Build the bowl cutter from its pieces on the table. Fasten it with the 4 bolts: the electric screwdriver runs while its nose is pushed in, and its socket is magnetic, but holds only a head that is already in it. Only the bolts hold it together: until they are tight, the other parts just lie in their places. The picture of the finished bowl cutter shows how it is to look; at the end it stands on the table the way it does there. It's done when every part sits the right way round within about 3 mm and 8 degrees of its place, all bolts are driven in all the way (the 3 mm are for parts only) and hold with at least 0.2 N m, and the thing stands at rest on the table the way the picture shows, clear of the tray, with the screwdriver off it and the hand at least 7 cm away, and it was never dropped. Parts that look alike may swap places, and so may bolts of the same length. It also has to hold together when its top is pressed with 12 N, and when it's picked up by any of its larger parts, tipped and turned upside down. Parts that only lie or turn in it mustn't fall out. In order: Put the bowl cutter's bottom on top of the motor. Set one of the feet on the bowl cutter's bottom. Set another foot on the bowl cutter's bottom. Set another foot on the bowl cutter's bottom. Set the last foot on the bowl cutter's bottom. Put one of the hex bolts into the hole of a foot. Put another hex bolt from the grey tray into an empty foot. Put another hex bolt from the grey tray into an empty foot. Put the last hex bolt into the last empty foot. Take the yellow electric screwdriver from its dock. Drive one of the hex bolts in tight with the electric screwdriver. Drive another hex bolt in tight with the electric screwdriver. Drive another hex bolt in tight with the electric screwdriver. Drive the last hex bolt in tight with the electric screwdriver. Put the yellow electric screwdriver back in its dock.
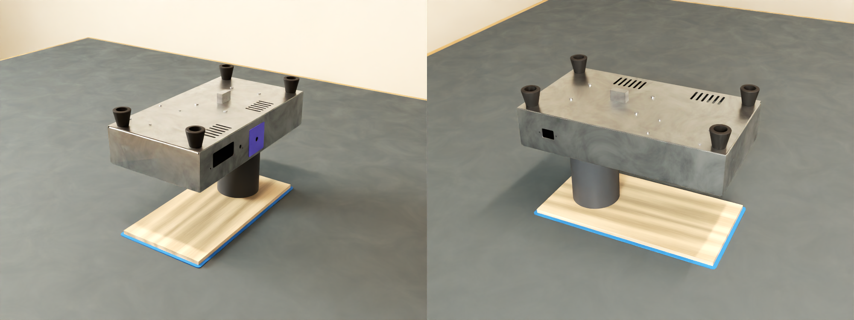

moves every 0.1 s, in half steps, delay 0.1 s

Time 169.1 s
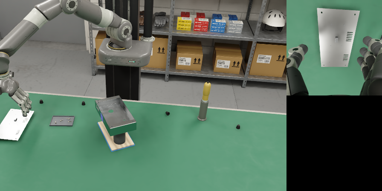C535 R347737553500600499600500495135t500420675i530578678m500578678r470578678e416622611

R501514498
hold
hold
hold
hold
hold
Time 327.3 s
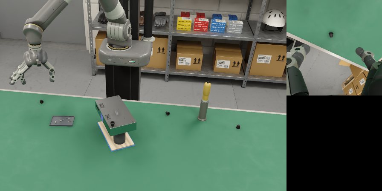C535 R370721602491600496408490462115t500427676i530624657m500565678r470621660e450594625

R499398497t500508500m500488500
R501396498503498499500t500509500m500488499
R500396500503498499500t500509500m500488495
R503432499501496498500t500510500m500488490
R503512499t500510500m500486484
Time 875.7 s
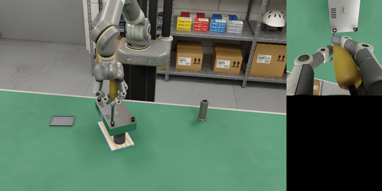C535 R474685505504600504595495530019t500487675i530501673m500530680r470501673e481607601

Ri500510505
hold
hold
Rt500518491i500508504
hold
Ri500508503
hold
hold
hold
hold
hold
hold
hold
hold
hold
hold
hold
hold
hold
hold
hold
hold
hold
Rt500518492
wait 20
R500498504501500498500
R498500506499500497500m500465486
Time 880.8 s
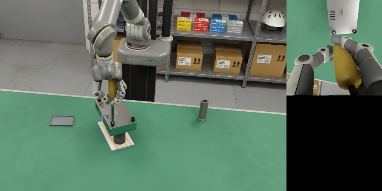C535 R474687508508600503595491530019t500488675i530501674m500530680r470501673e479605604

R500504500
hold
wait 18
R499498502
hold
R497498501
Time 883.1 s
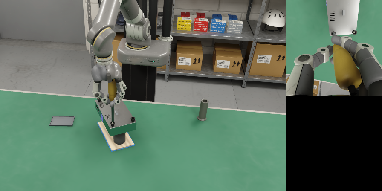C535 R473688508509600503595491530019t500488675i530501674m500530680r470501673e478605605

hold
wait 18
R503498499
hold
hold
hold
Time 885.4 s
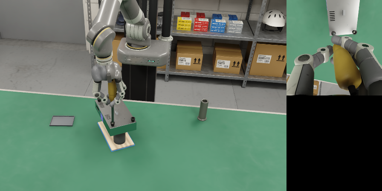C535 R473688508509600503595491530019t500488675i530501674m500530680r470501673e478605605

hold
hold
hold
hold
hold
hold
hold
hold
hold
hold
hold
hold
hold
hold
hold
hold
hold
R497498501
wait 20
R500500500
R500502500
R500502500
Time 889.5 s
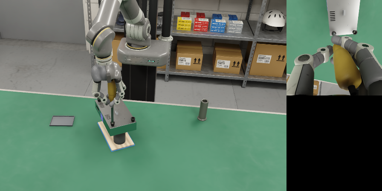C535 R473688508509600503595491530019t500488675i530501674m500530680r470501673e478605604

R500502500
R502502501
R502502501
hold
hold
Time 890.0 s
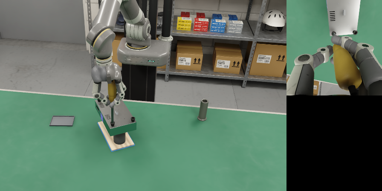C535 R473689508509600503595491530019t500488675i530501674m500530680r470501673e478605604

hold
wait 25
R500500500
R498498499
R498494499
R499492502
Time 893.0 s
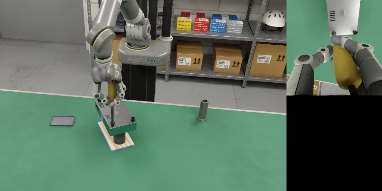C535 R473689508509600503595491530019t500488675i530501674m500530680r470501673e478605604

hold
hold
R501496498
R499498497
R498498496
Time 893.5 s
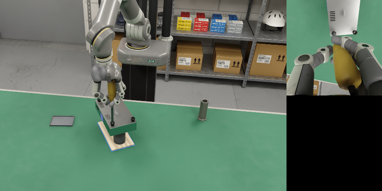C535 R473688508509600503595491530019t500488676i530501674m500530680r470501673e478605604

R496498495
R498498496
hold
R498498499
hold
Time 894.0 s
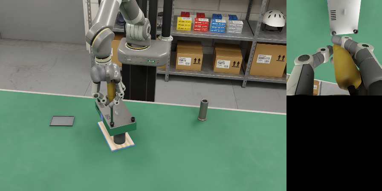C535 R473688507509600503595491530019t500488676i530501674m500530680r470501673e478606603

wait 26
R500498500
hold
hold
R500498500
hold
hold
hold
hold
hold
hold
hold
hold
hold
hold
hold
hold
hold
hold
hold
hold
hold
hold
hold
hold
hold
hold
hold
hold
R500500500
R500506500
R500508500
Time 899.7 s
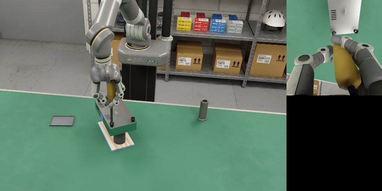C535 R472689507509600503595491530019t500488676i530501674m500530680r470501673e478606603

R500506500
R499506502
R499508502
R500508500
R502508501t500517492
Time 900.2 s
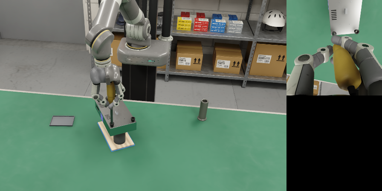C535 R472690507509600503595491530019t500488675i530501674m500530680r470501673e478606603

R502510501
hold
hold
R500510500
hold
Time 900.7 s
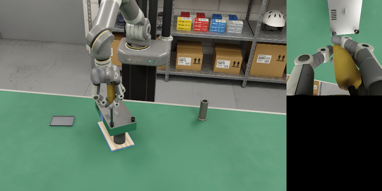C535 R472690507509600503595491530019t500488675i530501674m500530680r470501673e478606603

R500510500
hold
R500510500
hold
R500510500
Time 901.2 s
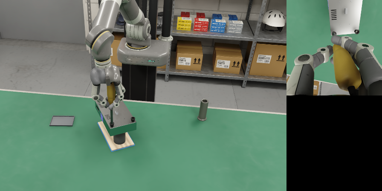C535 R472691507509600503595491530019t500488675i530501674m500530680r470501673e478607603

hold
R499512502
hold
R502510501
hold
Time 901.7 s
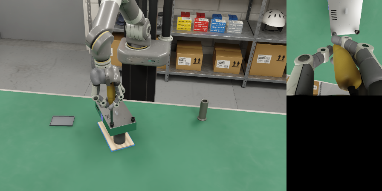C535 R472691507509600503595491530019t500488675i530501674m500530680r470501673e478607603

hold
R500510500
hold
R500512500
hold
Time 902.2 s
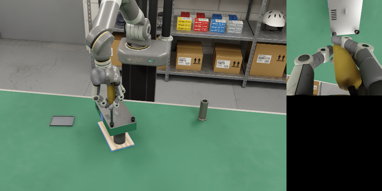C535 R472691507509600503595491530019t500488675i530501674m500530680r470501673e478607603

R500510500
hold
hold
hold
hold
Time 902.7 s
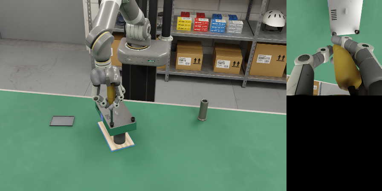C535 R472691507509600503595491530019t500488675i530501674m500530680r470501673e478607603

R500510500
R500512500
hold
hold
hold
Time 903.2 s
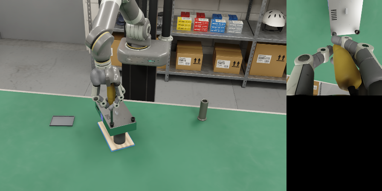C535 R472692507509600503595491530019t500488675i530501674m500530680r470501673e478607603

hold
hold
hold
R500512500
hold
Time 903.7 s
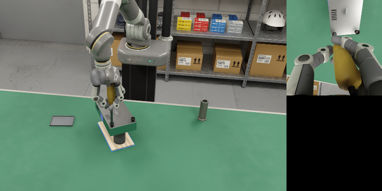C535 R472692507509600503595491530019t500488675i530501674m500530680r470501673e478607603

hold
hold
hold
hold
hold
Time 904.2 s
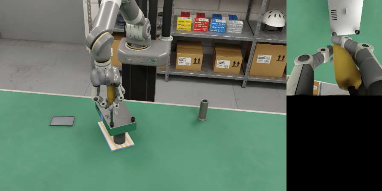C535 R472692507509600503595491530019t500488675i530501674m500530680r470501673e477607603

hold
R502510501
R502512501
hold
R500510500
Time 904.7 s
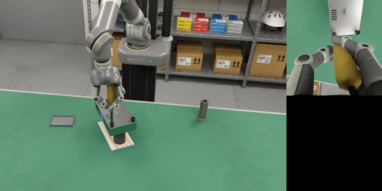C535 R472692507509600503595491530019t500488675i530501674m500530680r470501673e477607603

hold
hold
Ri500508504
R500512500i500509504
hold
